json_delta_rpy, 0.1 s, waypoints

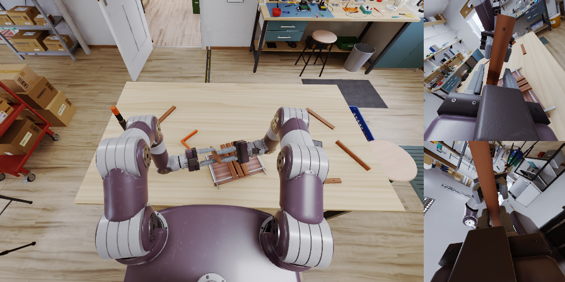R 389 -24 1036, -27 96 0, -69 -19 -70, 26. L 412 4 1007, 26 -97 -1, -69 -18 -70, 44. Base. Camera 14 2 1722, 55 1 -83, 2 -100 0

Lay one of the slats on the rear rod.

{"right": {"position": {"x": -0.6, "y": -0.4, "z": 0.1}, "rotation": {"roll": -0.4, "pitch": 0.0, "yaw": -0.1}, "grip": 0.23}, "left": {"position": {"x": -1.6, "y": 6.7, "z": 0.1}, "rotation": {"roll": -0.1, "pitch": 0.2, "yaw": 0.2}}}
